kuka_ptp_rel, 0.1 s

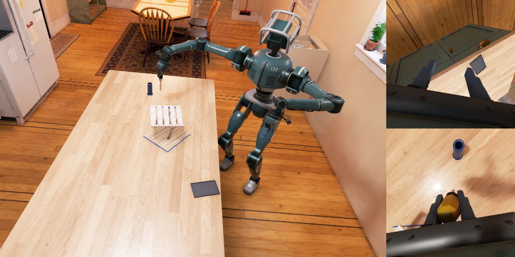R joints 113 75 -113 69 -101 88 -104, 446 -638 251, 3 -29 -96, -99 -13 1, 28. L joints 102 57 -101 112 -105 73 -29, 507 245 239, 41 0 -91, 91 5 41, 60. Torso joints 393. Base. Camera 1670 543 1180, -63 -43 -64, -62 78 9

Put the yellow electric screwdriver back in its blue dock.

R: PTP_REL {A1 -0.02, A2 -0.10, A3 -0.01, A4 -0.02, A5 0.00, A6 0.03, A7 0.07}
R: GRIP(14.5)
L: PTP_REL {A1 -0.06, A2 0.02, A3 -0.02, A4 -0.13, A5 0.03, A6 -0.09, A7 -0.13}
SET_base({forward -12.8, left -13.2, turn_left 0.93})
